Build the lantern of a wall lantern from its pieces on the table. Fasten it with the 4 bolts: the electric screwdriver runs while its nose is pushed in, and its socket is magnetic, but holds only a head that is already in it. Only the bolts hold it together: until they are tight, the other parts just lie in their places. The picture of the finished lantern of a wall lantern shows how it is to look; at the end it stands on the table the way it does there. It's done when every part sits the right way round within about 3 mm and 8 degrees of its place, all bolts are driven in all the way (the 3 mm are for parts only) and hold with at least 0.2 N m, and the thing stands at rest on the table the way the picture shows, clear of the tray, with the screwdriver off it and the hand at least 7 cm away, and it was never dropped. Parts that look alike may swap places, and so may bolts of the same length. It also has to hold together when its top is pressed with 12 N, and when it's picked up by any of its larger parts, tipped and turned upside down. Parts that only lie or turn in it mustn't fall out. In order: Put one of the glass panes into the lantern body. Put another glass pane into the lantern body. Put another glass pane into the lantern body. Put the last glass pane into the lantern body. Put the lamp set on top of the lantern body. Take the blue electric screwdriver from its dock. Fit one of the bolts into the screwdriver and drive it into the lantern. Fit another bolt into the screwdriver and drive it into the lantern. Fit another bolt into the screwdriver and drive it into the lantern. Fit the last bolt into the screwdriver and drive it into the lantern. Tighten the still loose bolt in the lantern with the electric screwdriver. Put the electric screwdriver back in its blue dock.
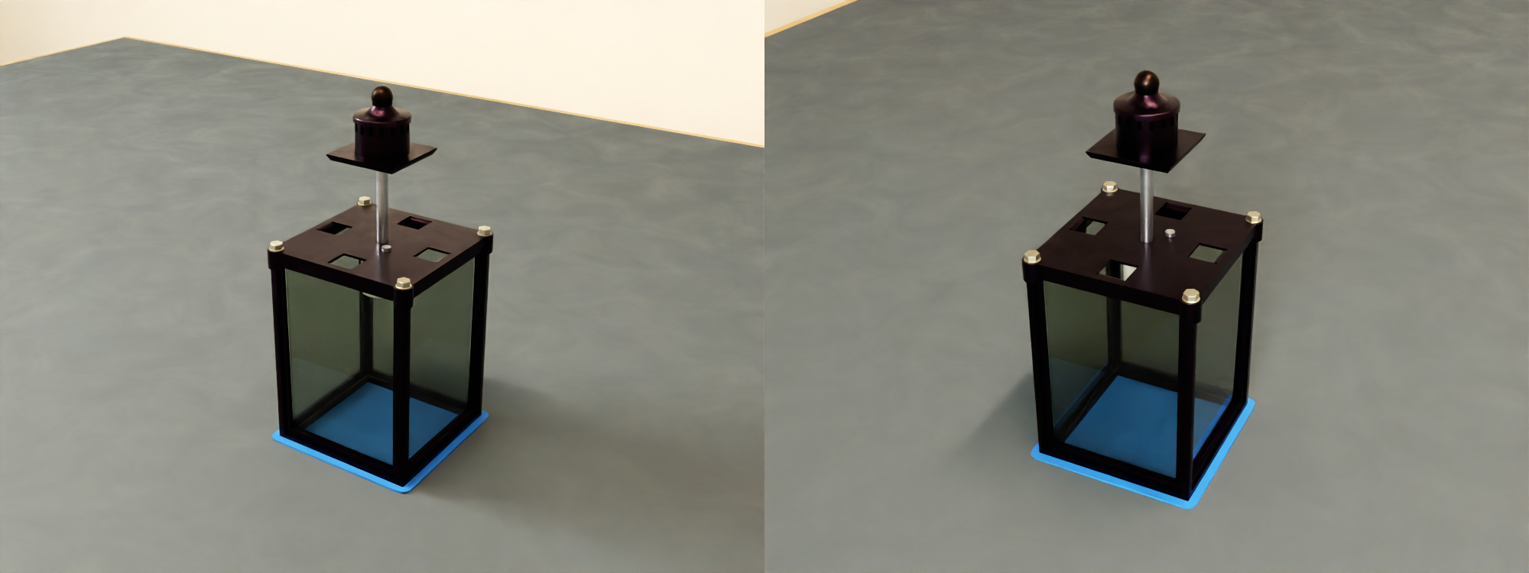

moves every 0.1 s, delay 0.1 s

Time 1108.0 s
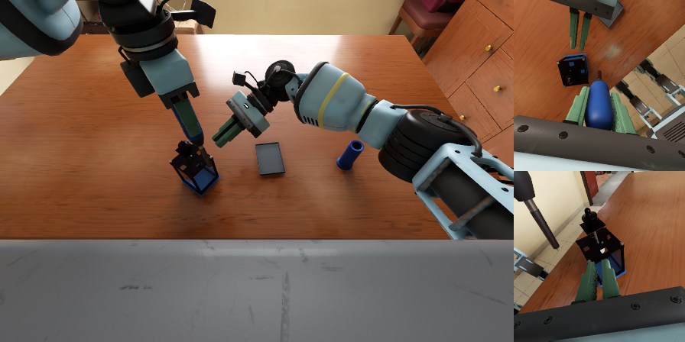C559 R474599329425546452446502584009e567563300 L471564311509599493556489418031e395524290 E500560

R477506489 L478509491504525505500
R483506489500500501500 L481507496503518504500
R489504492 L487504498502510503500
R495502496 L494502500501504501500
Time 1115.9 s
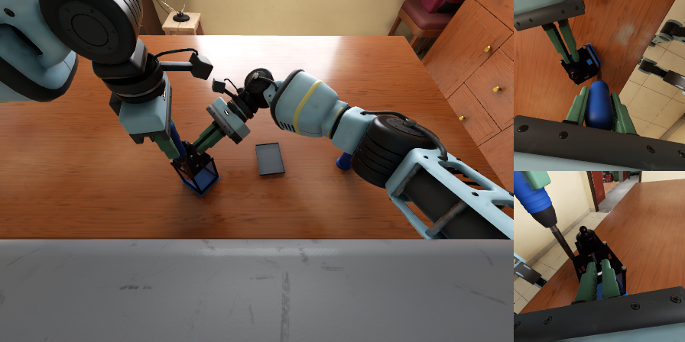C559 R462600325426541447441499581009e556565299 L461574307498600500519500402031e389529287 E500560

hold
L500505500
hold
hold
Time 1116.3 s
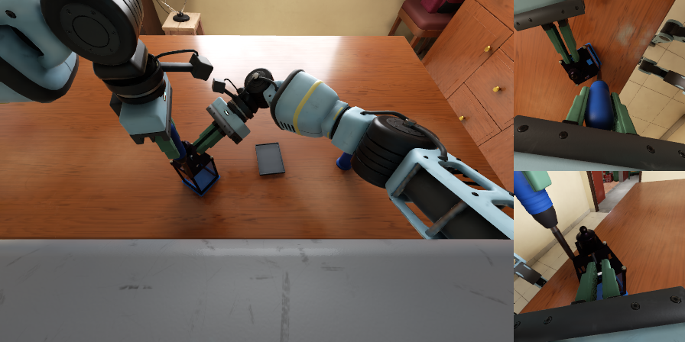C559 R462600325426541447441499581009e556565299 L461575307498600500519500402031e389529287 E500560

hold
hold
hold
hold
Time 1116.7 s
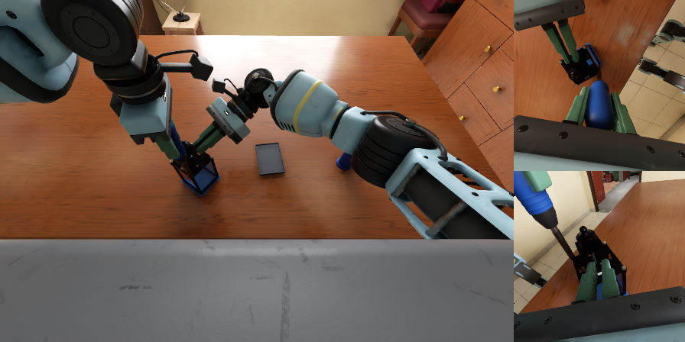C559 R462600325426541447441499581009e556565299 L461575307498600500519500402031e388529287 E500560

hold
L500505500
hold
hold
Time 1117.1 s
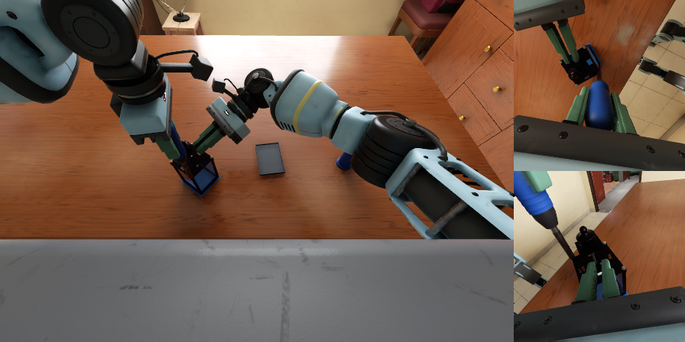C559 R462600325426541447441499581009e556565299 L461575307498600500519500402031e388529287 E500560

hold
hold
hold
L500505500
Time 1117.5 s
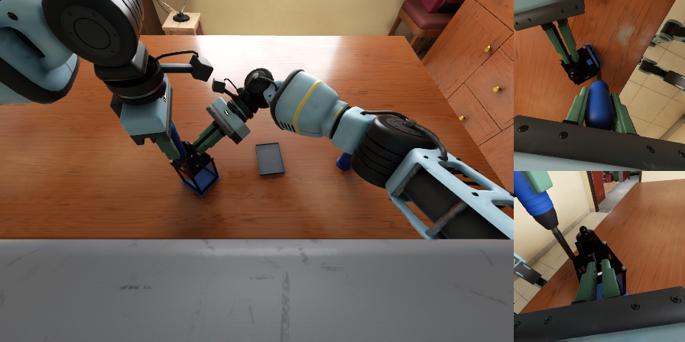C559 R462600325426541447441499581009e556565299 L461575307498600500519500402031e388529287 E500560

hold
hold
hold
hold
